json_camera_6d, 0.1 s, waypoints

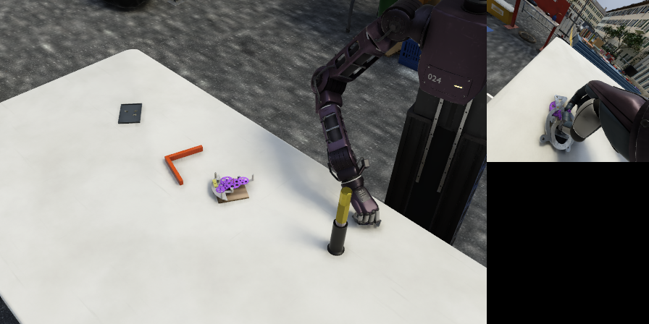R 362 174 1549, 12 79 60, 49 48 -73, 0, tips 15 32 90, 16 45 91, 6 38 53, -9 36 47, -18 35 43. Base. Camera 1164, 1 -75 -66
{"arm": {"position": [0.362, 0.174, 1.549], "rotation": [0.860, -0.388, 0.331, 0.495, 0.479, -0.726], "gripper": 0.000, "thumb": [0.015, 0.032, 0.090], "index": [0.016, 0.045, 0.091], "middle": [0.006, 0.038, 0.053], "ring": [-0.009, 0.036, 0.047], "little": [-0.018, 0.035, 0.043]}, "base": [0.000, 0.000, 0.000]}

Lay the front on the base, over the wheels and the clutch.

{"arm": {"position": [0.361, 0.162, 1.539], "rotation": [0.860, -0.387, 0.331, 0.494, 0.479, -0.726], "gripper": 0.000, "thumb": [0.018, 0.048, 0.080], "index": [0.019, 0.030, 0.080], "middle": [0.006, 0.038, 0.053], "ring": [-0.009, 0.036, 0.048], "little": [-0.018, 0.035, 0.043]}, "base": [0.000, 0.000, 0.000]}
